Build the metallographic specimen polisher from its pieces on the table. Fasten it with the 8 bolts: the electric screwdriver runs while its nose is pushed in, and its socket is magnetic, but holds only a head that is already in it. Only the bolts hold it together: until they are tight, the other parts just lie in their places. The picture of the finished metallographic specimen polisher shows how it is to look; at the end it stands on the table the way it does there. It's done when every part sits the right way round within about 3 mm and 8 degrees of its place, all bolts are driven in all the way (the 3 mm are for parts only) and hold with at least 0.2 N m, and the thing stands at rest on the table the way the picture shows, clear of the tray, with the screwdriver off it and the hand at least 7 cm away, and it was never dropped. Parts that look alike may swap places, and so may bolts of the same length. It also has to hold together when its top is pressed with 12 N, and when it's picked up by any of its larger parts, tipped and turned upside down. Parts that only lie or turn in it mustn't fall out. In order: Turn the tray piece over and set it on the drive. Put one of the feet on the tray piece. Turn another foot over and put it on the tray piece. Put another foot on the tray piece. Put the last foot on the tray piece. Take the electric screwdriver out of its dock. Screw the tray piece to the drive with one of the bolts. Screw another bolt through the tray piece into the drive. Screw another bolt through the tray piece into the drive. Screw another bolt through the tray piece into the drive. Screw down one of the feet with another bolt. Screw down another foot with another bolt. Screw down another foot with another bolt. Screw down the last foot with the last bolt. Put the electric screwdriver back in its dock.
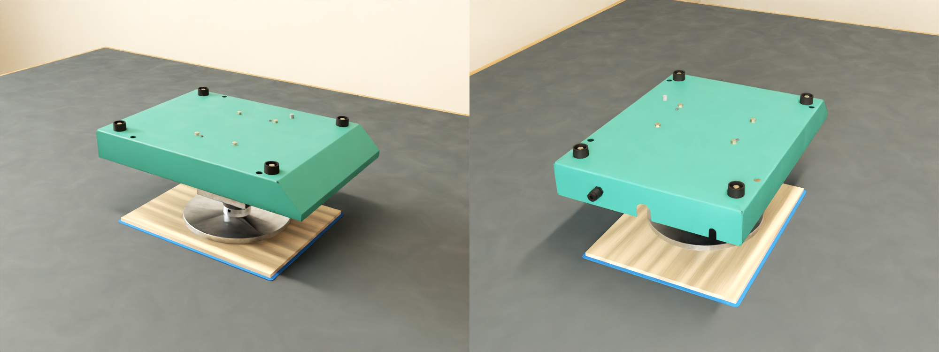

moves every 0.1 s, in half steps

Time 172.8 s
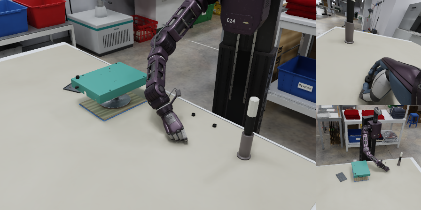C532 R527680483543590511527499404012t515522590i515557590m505536561r492534554l482532549e507617561

Ri500498500m500500497r500500498l501500498
Rt500502500m500500497r500500498l500500498
Ri500498500r500500498l500500498
Rt500502500i500498500m500500498r500500498
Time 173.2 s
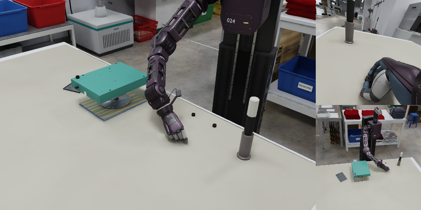C532 R527681483543590511527500404008t515524589i515554590m505536557r492534551l483532546e508617561

Rt500502500i500498500m500501498r500500498l500501499
Rt500503500i500498500r500501498l500501499
Ri500498500
Rl500501499
R502502500t499502500i500498500
Rt500502500
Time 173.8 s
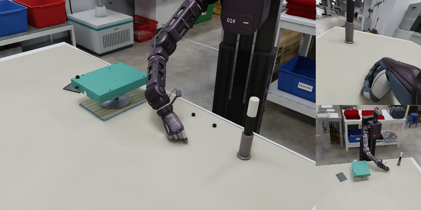C532 R527681483543590511527499404006t515527589i515552591m505537555r492535549l482534545e508617560

Rt500503500
Ri501497499
hold
R502502502
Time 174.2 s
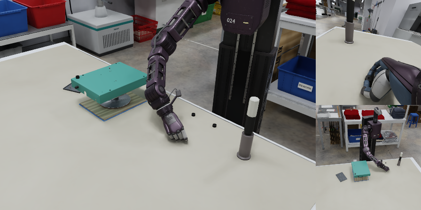C532 R527681483543590511527499404005t515527590i515552591m505537555r492535549l482534545e508617560

Ri500497499
hold
hold
Re547552512
